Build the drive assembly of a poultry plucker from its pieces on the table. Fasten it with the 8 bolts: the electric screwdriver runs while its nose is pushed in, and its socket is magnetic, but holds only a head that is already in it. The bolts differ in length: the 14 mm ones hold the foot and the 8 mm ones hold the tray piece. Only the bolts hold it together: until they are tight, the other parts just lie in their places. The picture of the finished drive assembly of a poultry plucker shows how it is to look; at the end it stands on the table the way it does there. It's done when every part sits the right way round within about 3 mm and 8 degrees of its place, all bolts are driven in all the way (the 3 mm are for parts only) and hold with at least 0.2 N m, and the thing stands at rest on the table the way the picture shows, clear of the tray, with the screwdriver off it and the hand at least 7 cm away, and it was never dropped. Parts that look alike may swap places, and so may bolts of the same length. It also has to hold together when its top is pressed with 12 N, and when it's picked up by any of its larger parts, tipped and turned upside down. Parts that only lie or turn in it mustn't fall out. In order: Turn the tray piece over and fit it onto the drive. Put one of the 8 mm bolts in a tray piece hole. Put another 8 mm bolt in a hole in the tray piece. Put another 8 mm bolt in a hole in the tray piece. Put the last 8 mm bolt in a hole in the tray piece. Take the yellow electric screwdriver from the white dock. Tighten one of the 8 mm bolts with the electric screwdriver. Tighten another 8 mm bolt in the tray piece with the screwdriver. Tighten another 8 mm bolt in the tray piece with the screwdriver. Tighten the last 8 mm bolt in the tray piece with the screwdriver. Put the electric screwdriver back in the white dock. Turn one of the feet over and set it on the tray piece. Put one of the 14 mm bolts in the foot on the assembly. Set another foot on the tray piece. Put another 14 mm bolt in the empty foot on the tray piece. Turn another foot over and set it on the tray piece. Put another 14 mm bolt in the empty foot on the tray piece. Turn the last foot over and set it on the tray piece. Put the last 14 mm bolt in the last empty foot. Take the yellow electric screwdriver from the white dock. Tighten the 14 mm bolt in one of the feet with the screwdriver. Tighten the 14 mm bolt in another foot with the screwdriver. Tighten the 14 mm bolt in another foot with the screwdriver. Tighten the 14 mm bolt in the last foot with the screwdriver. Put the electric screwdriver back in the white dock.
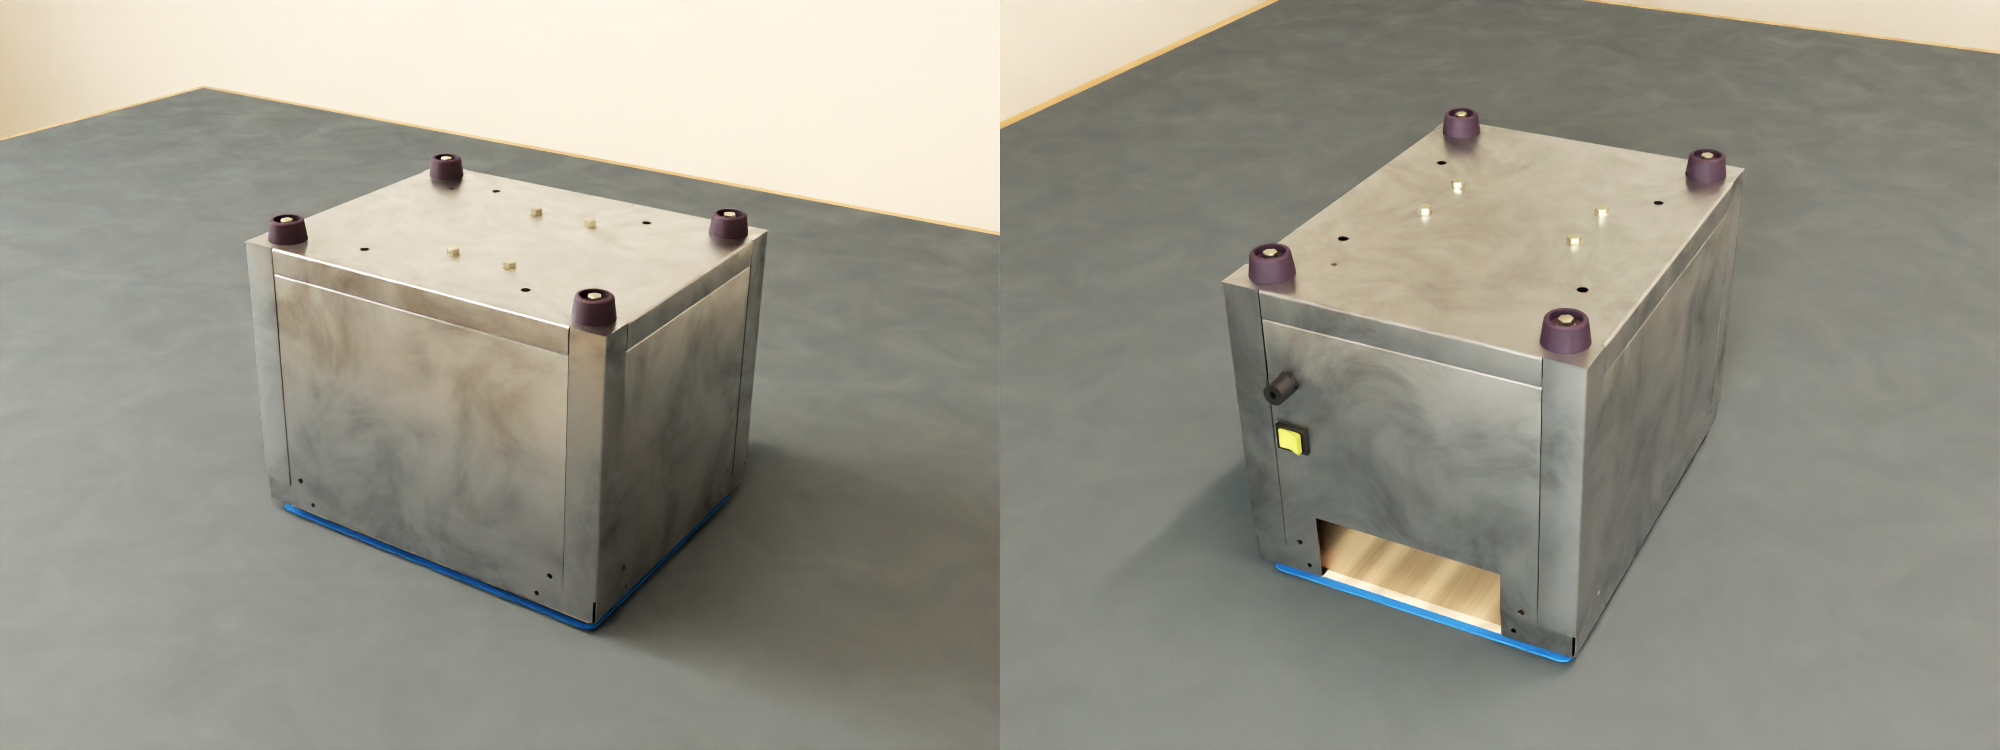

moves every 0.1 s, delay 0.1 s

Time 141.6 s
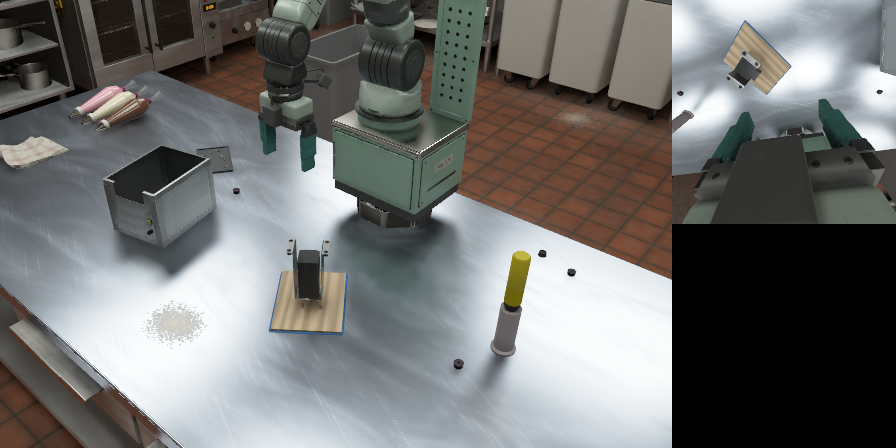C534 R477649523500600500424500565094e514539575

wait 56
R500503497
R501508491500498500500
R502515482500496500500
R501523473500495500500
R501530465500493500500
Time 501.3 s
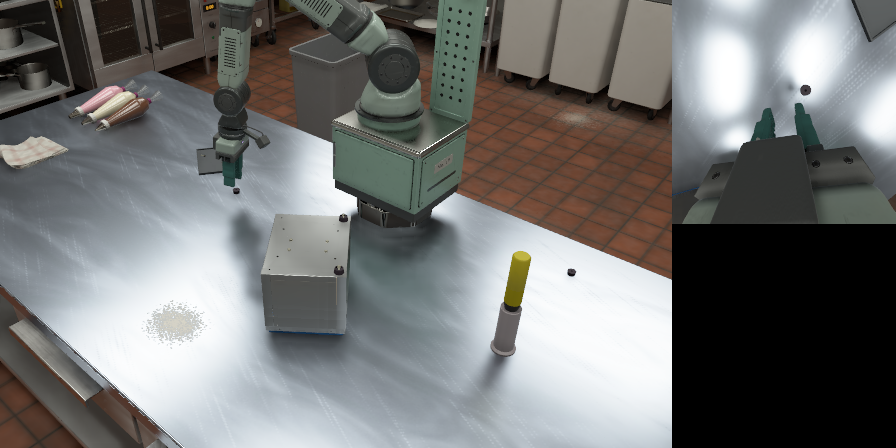C534 R434707602491600502524500597031e459570598

R499512514500493501500
R499507506
hold
hold
hold
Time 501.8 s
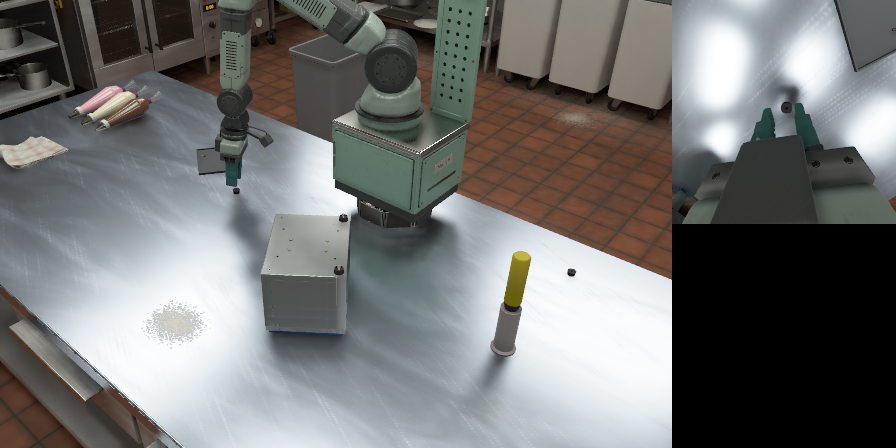C534 R433712609490599501511500599031e456574607

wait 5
R500501500
R501502500500500502500
R501503501501500505500
R502504501501500507500
R502504501501500507500
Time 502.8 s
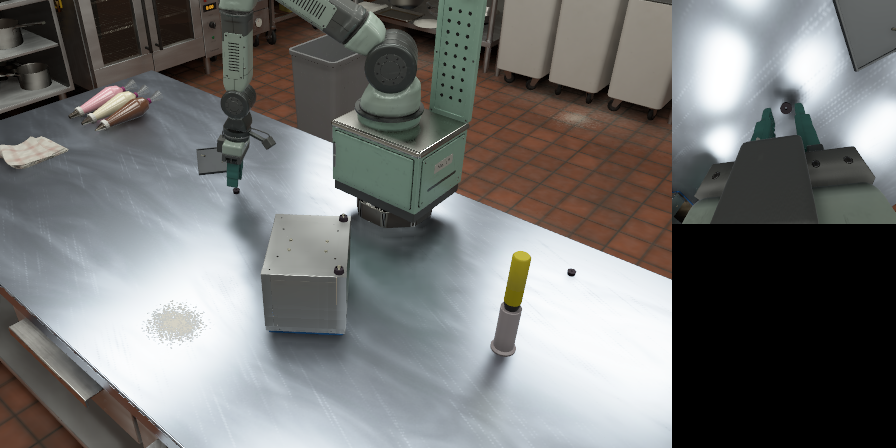C534 R433713610485599502511500599031e456574607

R502504501501500507500
R502504500501500507500
R502504500501500507500
R502504500501500507500
R502503500501500507500
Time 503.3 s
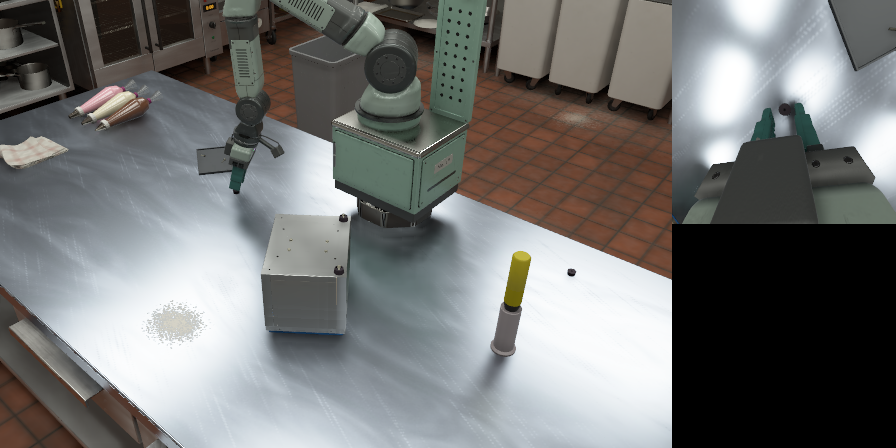C534 R434716610471596504511500599031e454578609

R501503500500500506500
R502505500500500505500
R501505500501500504500
R501505500
R500505500500500501500
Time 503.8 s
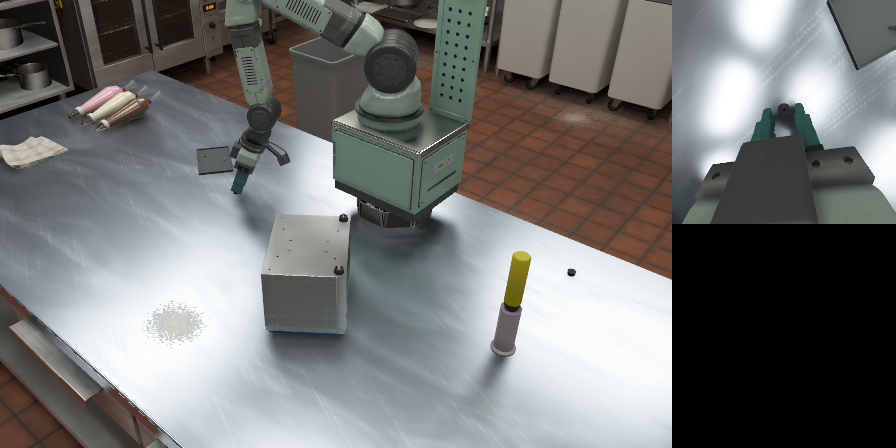C534 R435718610463593505511500599031e452582609

R500505500
R500505500
R500504501
R500503501
R501502500
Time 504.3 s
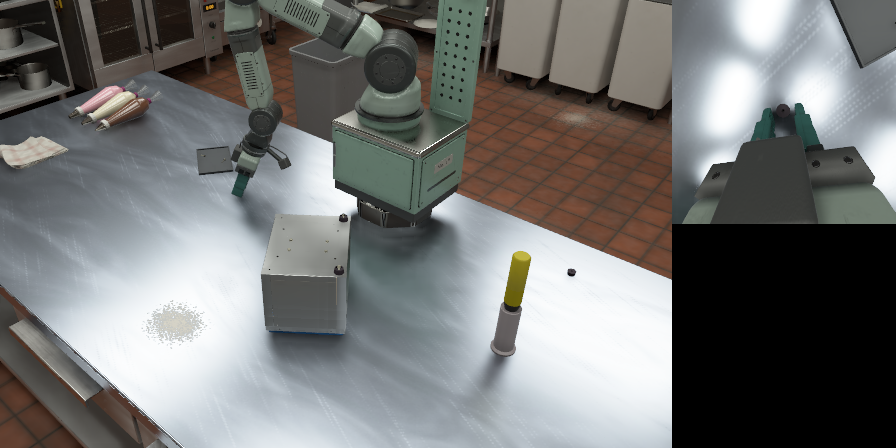C534 R435720610463593504511500599031e451584610

R500500500
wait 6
R500500500500500500469
hold
hold
hold
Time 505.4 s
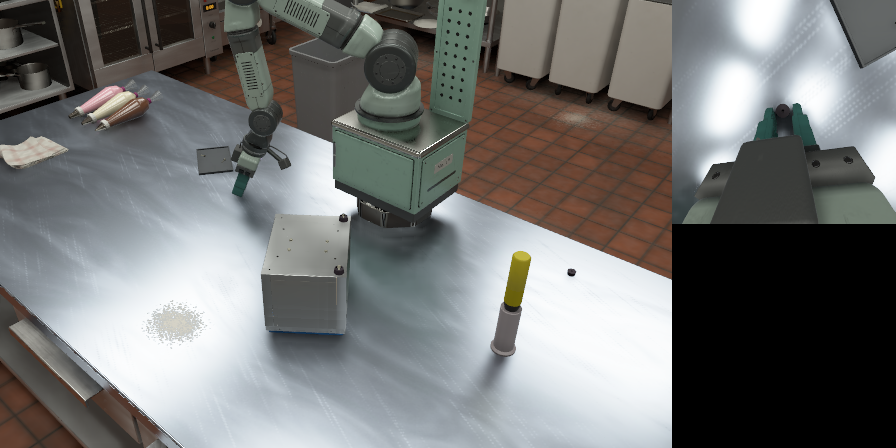C534 R435720610463593504511500599018e451584610

hold
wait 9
R500494499
R500486498500499499500
R500478492500494497500
R500473484500487493500
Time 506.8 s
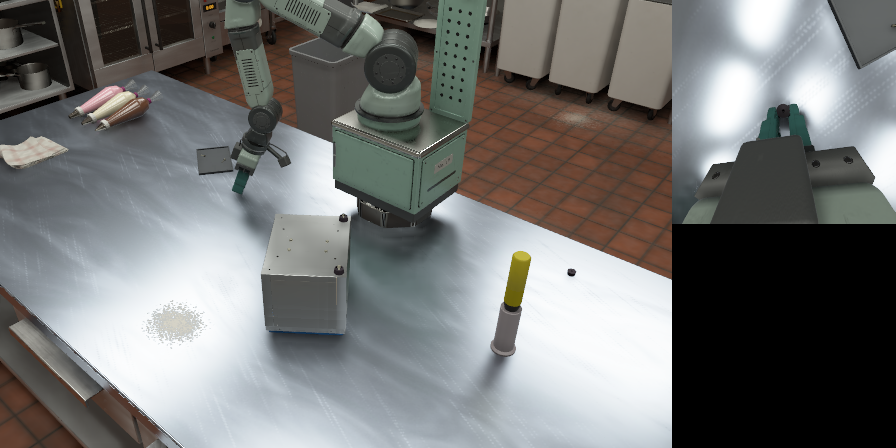C534 R435717610463593504511500599018e452581609

R501474472500479489500
R502477463501473486500
R501479459503471485500
R499479459504471485500
R498480460505470486500
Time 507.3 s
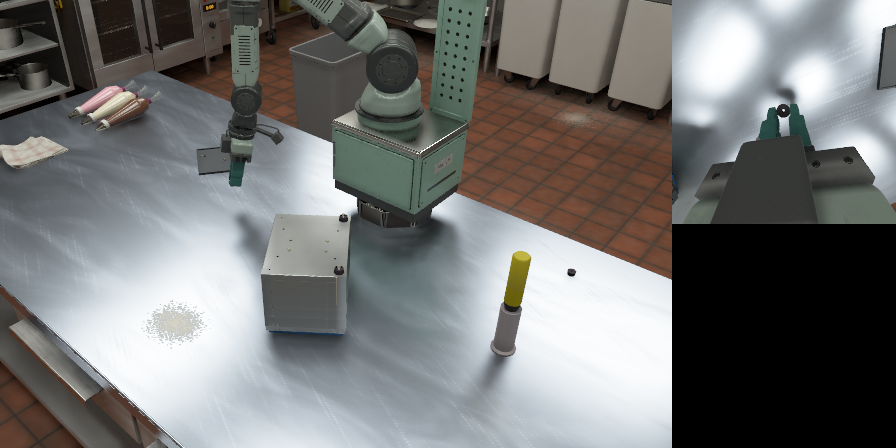C534 R436703592486599496467499594018e463565597

R499481462507470487500
R501481463509471488500
R502480462510471488500
R504482463511472489500
R505484463513471491500
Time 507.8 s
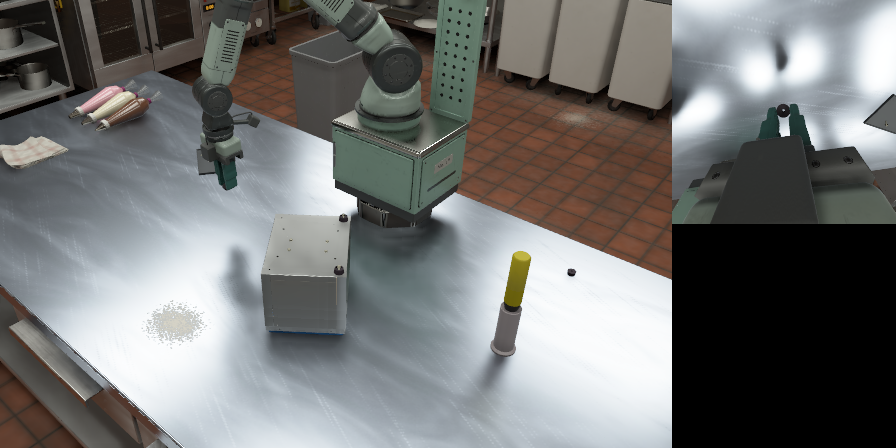C534 R436694574506600507426500567018e467563584

R508484464514470493500
R510482465514470494500
R512482467515470496500
R514484468515470497500
R518485468516470499500
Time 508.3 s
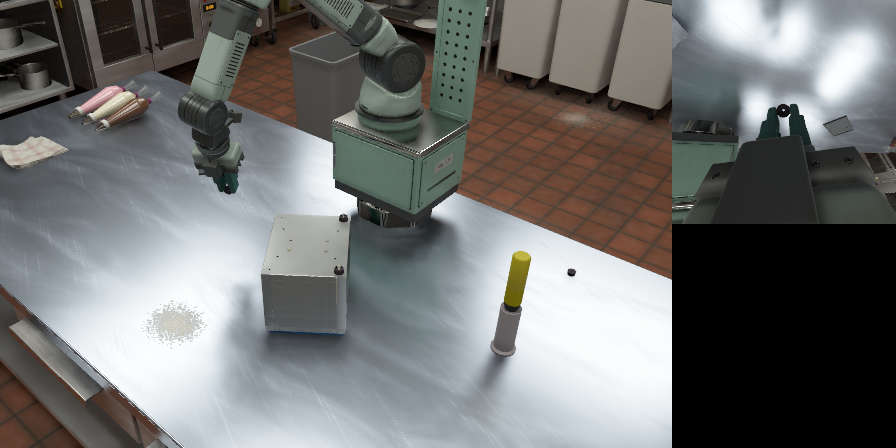C534 R441684555507593537402500518018e473564564

R520485470515471501500
R523485470515471503500
R525486471515471504500
R527488474514472505500
R529488475513472507500
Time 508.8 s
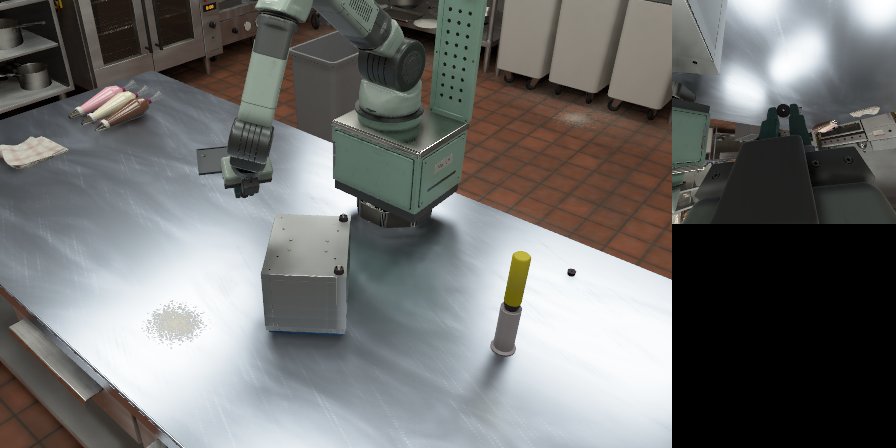C534 R452676538477578558407500463018e489564546

R529488474512471509500
R528489472511471509500
R527492472510472510500e533505480
R530496471509471512500
R523508478507478510500
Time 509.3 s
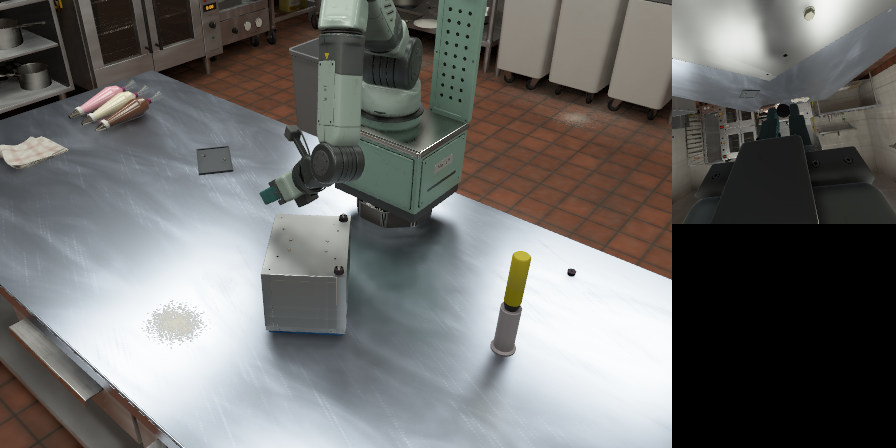C534 R468670524436559549439500421018e508564535

R514522486504487506500
R505524494501495502500
R501517498
R500509500
R500504501500500500500
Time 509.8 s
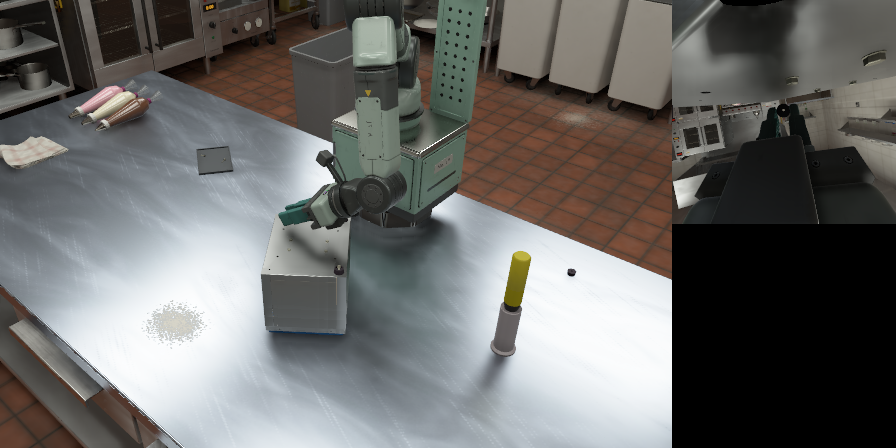C534 R475679518421549537458500409018e516574524

R500503500
R500503500
hold
R501500500500500500515
R501500500500500500508
